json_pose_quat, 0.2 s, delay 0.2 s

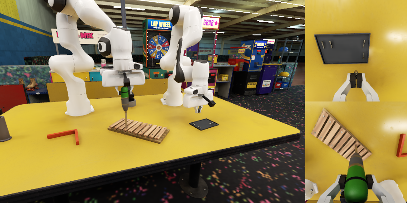R 434 -88 221, -2 1 -100, 0 -100 -1, 36. L 454 327 86, 5 1 -100, 18 -98 0, 2. Camera 1155 -174 401, -91 29 -30, 30 95 1
{"right": {"position": [0.434, -0.088, 0.221], "rotation": [0.005, -1.000, -0.002, 0.009], "gripper": 0.036}, "left": {"position": [0.454, 0.327, 0.086], "rotation": [0.002, -0.996, -0.089, -0.027], "gripper": 0.002}}

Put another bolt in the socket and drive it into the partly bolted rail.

{"right": {"rotation": [0.002, -1.000, -0.002, 0.012], "gripper": 0.000}, "left": {"position": [0.454, 0.319, 0.097], "rotation": [0.023, -0.958, -0.273, -0.081], "gripper": 0.000}}
